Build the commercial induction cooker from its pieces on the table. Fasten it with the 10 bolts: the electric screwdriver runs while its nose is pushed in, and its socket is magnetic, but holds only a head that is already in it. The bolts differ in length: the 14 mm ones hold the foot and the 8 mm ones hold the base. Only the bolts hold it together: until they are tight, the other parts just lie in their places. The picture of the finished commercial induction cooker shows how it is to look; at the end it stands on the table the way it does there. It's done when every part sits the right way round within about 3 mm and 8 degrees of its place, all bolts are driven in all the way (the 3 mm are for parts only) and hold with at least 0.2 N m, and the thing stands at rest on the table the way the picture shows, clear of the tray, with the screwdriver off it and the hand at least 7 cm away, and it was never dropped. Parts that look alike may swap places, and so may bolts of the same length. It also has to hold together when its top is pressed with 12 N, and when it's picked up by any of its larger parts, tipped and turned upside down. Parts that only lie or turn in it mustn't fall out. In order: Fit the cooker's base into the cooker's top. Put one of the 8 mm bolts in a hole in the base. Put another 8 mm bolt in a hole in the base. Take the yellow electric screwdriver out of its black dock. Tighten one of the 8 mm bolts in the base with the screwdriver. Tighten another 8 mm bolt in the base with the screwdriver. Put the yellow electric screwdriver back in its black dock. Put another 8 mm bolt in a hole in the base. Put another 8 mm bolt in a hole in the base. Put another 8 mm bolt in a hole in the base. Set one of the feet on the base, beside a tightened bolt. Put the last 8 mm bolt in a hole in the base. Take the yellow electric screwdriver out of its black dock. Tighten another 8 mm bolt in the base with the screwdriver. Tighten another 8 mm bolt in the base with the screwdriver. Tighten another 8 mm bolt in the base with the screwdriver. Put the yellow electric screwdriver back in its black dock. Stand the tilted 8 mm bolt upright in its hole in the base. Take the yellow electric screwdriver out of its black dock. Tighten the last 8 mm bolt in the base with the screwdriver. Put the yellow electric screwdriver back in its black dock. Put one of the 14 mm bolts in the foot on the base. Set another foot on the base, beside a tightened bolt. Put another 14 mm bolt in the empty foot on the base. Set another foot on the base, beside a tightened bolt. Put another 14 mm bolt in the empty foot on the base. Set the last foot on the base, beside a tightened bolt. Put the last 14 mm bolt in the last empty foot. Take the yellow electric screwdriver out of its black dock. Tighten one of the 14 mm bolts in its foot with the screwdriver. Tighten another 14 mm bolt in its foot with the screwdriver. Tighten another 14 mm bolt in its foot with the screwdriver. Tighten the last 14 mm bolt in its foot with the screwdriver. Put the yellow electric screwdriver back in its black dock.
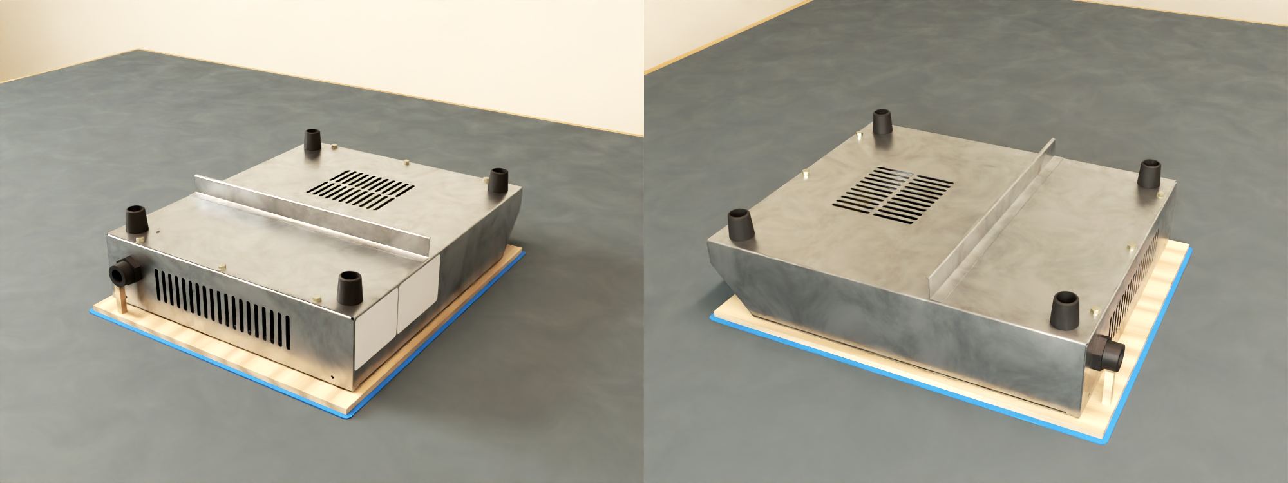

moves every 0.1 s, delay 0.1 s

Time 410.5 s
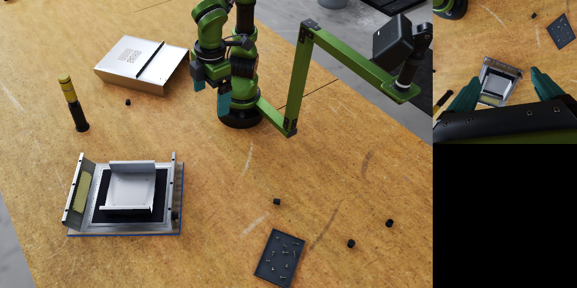C549 R499659426500600500556500417094e521614500

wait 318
R499500501
R495502505500499500500
R489503511501498499500
R482505519502496499500
R475507526502495499485
R469509531502494498500
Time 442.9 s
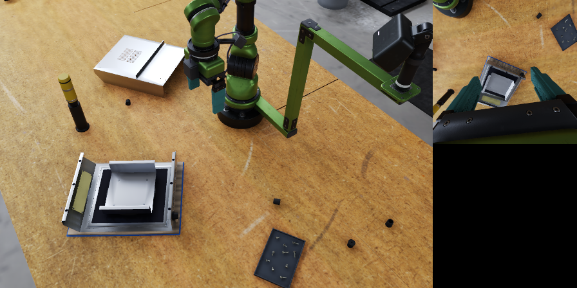C549 R493661432501600502560501420094e522614503

R467510534502493498471
R467511537501493498500
R469512539500493499462
R470513539500494499500
R471513539500494499478
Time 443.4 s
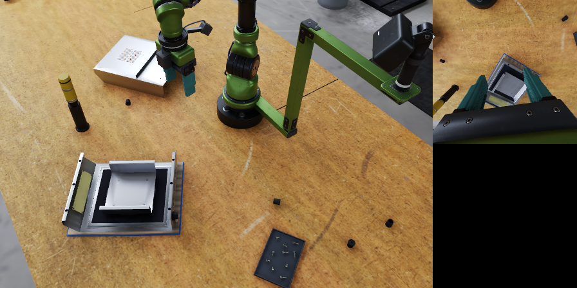C549 R477666449504600503568500427061e523614509

R472513541500494500500
R473513542499495500487
R475514543499495500500
R477514543499494500500
R479515543499494500500
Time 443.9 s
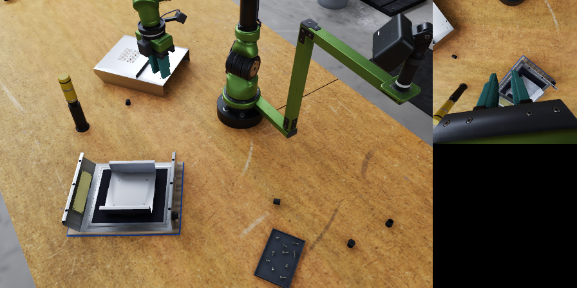C549 R462674472505600502576498435026e525614512

R480517543499495500500
R481519544499495501500
R483520545499495501500
R485520545498495501500
R485520545499495501500
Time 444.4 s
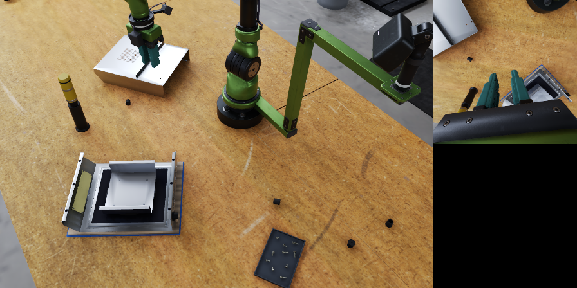C549 R452683496505600500582496443026e524614512

R485520545499495501500
R486521545499496501500
R488522545500496502500
R490522544500495502500
R492524544500495501500
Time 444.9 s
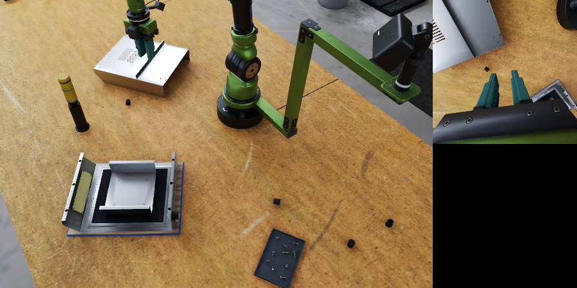C549 R444696523503600497587496451026e511615504

R493525545501495501500e462509487
R493525545501495502500
R493525544501495502500
R495525542501495502500
R496524539502495501500
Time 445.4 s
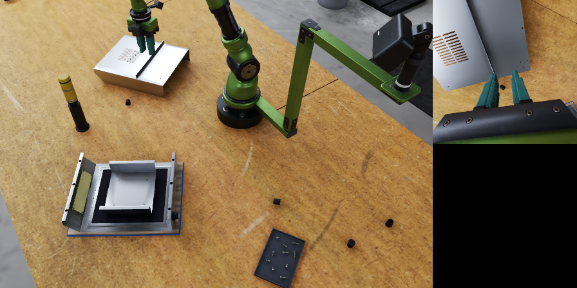C549 R440708545502600498591497459026e494620501

R497521533502496501500
R497520525501497501500
R497519517501498501500
R498517510501499501500
R499512504
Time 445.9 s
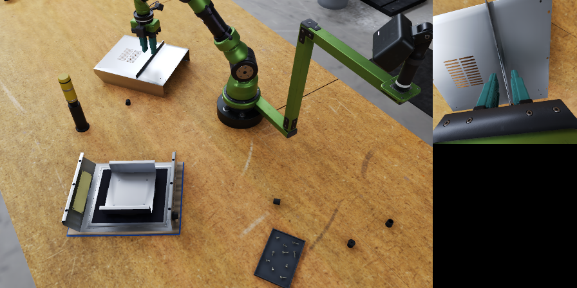C549 R438720561501600500594499465026e481627507

R500508501
R499504499
hold
hold
R500500500
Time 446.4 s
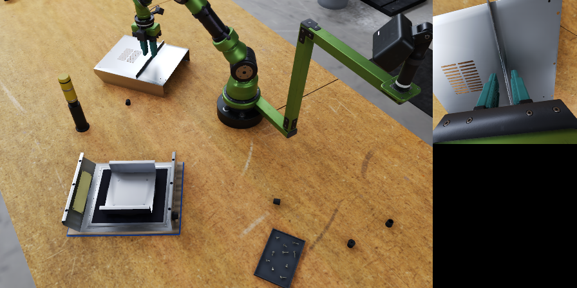C549 R438724562500600500594500465026e479628508

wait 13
R500502500
R500505500
R500509500e494504499
R500510500
R500509500
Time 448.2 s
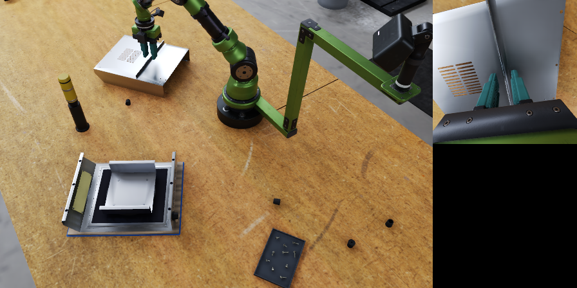C549 R438727562500600500594500465026e477629508

R500508501
R500507500
R500505500
hold
hold
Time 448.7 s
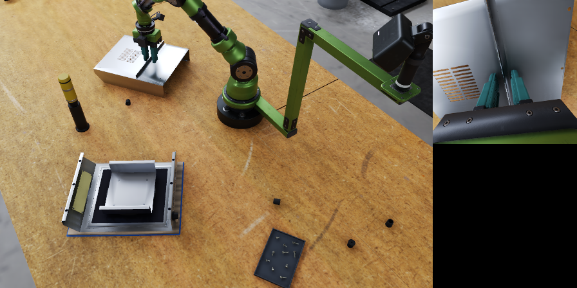C549 R438730562500600500594500465026e475630509

R500500500500499500474
hold
R500500500500500500500
hold
hold
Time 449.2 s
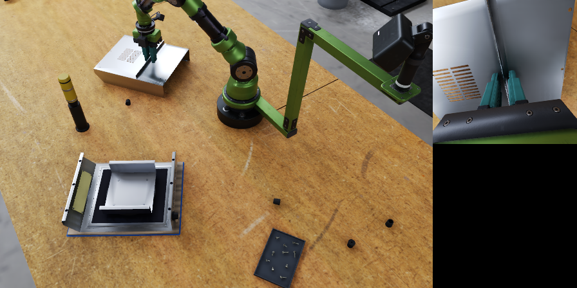C549 R438730562500600500594500465005e475630509

hold
hold
R500498499
R500495499
R500490500
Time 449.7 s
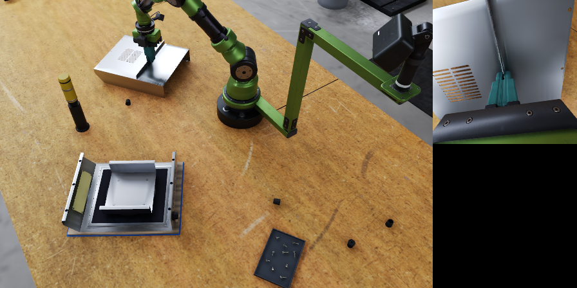C549 R438730562501600500594499466002e475631509

R500485502
R499482501
R499482500
R499485500
R500490501
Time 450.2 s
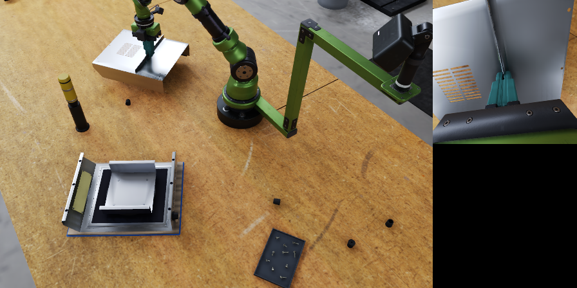C549 R438723562501600500594499466002e479628508

hold
R500497500
hold
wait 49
R500495501
R500490501
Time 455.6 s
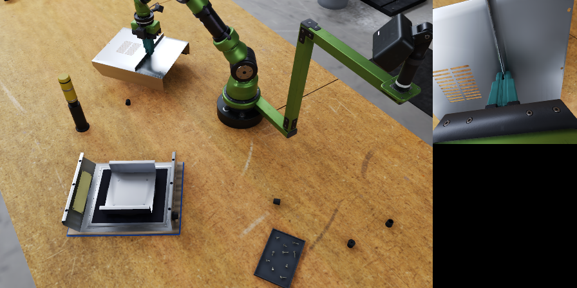C549 R438722562501600500594499465002e480627508

R499483501
R498476501
R499471501e510494496
R499469501
R499468500
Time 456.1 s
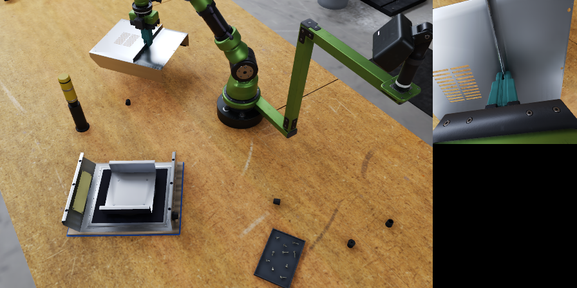C549 R438709562501600500594499466002e484624507

R500467501
R500468500
R499468499
R498470497
R497474495
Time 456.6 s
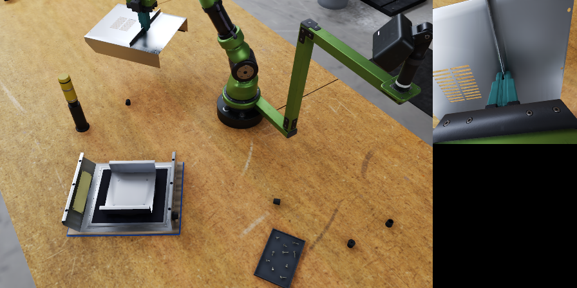C549 R438694562501600500594499465002e490622507

R495478489
R494481483500499501500
R492482475
R491482469500498501500
R491481463
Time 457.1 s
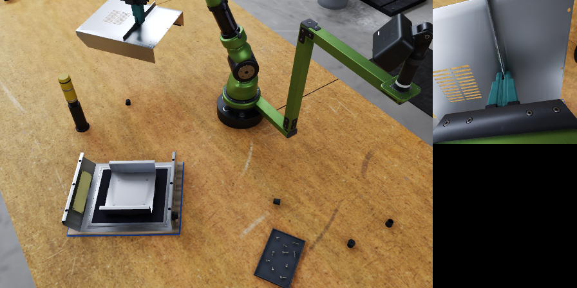C549 R434682551500600500594500467002e496619504

R491480461500498501500
R492480458
R493481456499498501500
R495482455499497501500
R497483456
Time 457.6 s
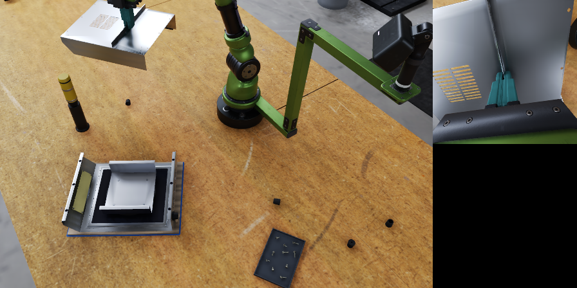C549 R431674530500600500595500469002e503617502

R498484456500498501500
R499486456500498501500
R500488454499497501500
R501491452
R503494452500498501500
